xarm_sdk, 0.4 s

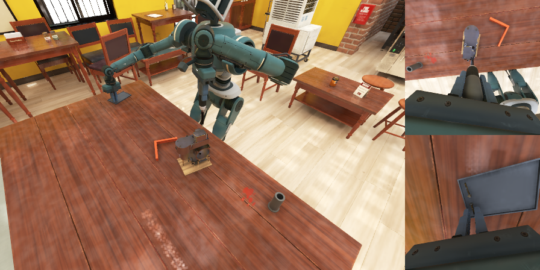R 530 -482 26, 12 3 -99, -95 -28 -13, 12. L 387 315 379, 2 -1 -100, -33 -94 0, 30. Base. Camera 802 780 766, -48 -53 -70, -75 66 1
right.set_servo_cartesian([529.8, -481.7, 26.1, -172.7, -0.4, -73.8])
right.set_gripper_position(90)
left.set_servo_cartesian([386.9, 314.9, 378.7, 180.0, -1.4, -19.4])
left.set_gripper_position(233)
base.move(0.0, 0.0, 0.0)

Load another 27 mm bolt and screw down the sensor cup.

right.set_servo_cartesian([530.4, -481.1, 17.7, -172.7, -0.4, -73.8])
left.set_servo_cartesian([386.9, 314.8, 379.6, 180.0, -1.4, -19.4])
left.set_gripper_position(3)
base.move(0.0, -0.2, 0.0)
